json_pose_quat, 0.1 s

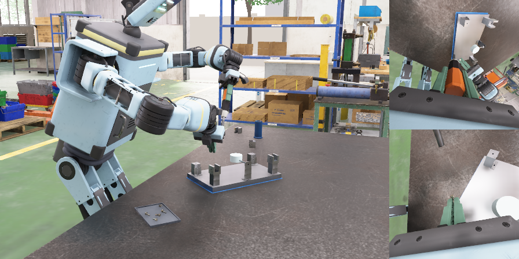R 408 22 103, 0 60 -80, 100 -6 -4, 3. L 418 226 265, 0 -59 -81, 53 -68 50, 30. Base. Camera 786 -1574 558, -26 94 -22, 96 27 0
{"right": {"position": [0.408, 0.022, 0.103], "rotation": [0.229, -0.695, -0.646, -0.215], "gripper": 0.003}, "left": {"position": [0.418, 0.226, 0.265], "rotation": [0.299, 0.913, 0.264, -0.086], "gripper": 0.030}, "base": [0.000, 0.000, 0.000]}

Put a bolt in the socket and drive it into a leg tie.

{"right": {"position": [0.412, 0.042, 0.107], "rotation": [0.235, -0.673, -0.662, -0.234], "gripper": 0.000}, "left": {"position": [0.411, 0.183, 0.256], "rotation": [0.325, 0.904, 0.261, -0.091], "gripper": 0.000}}
